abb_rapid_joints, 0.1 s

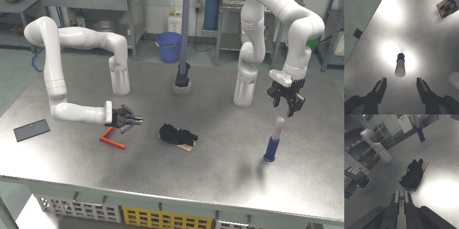R joints -25 62 -32 91 -28 72 103, 430 -143 122, -45 79 -41, 83 21 -52, 8. L joints 31 22 65 98 -20 73 91, 445 432 273, 0 0 -100, -80 -60 0, 62. Camera 1390 158 978, -76 -12 -64, -15 99 0
T_ROB_R: MoveAbsJ [-25.0,62.4,-31.6,91.3,-27.8,72.4,102.6], vmax, fine, tool0;
T_ROB_R: g_MoveTo 8.2;
T_ROB_L: MoveAbsJ [31.3,21.8,64.6,98.0,-20.4,73.2,90.5], vmax, fine, tool0;
T_ROB_L: g_MoveTo 62.4;

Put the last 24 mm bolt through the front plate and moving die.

T_ROB_R: MoveAbsJ [-24.6,66.4,-35.8,90.7,-27.8,70.3,110.5], vmax, fine, tool0;
T_ROB_R: g_MoveTo 0.0;
